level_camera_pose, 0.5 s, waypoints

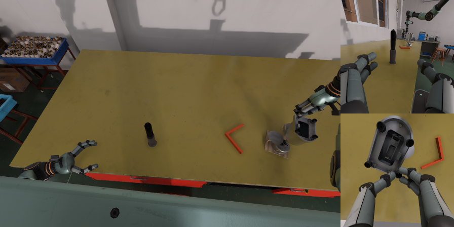R 583 562 358, -1 100 0, -100 -1 -8, 6, tips 0 -12 146, 12 11 147, -12 12 146. L -338 658 207, 94 -3 33, 33 0 -95, 89, tips 0 54 146, 12 -53 147, -12 -52 147. Base. Camera 799, 0 84 54, 100 0 0
R646641340499600500400499492006t500500500i500500500m500500500 L416664302594497533533500405089t500500500i500500500m500500500 B500500500

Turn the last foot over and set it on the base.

R651642342500600500403500476000t500504499i500497499m500497499 L415664302595497533533500405090
